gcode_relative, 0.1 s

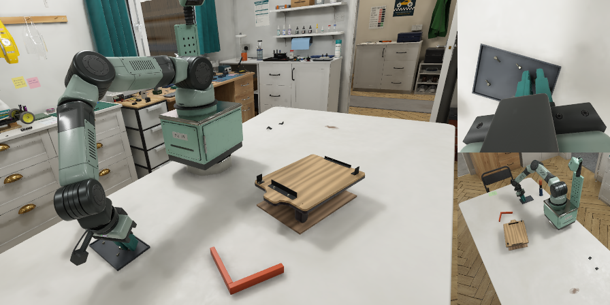R 138 -487 20, -16 39 -91, 92 38 0, 12. Camera 717 -763 517, -57 71 -41, 80 59 -8

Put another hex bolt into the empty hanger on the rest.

G91 G1 X0.3 Y0.1 Z-0.3 A0.0 B0.0 C0.0 S0.0
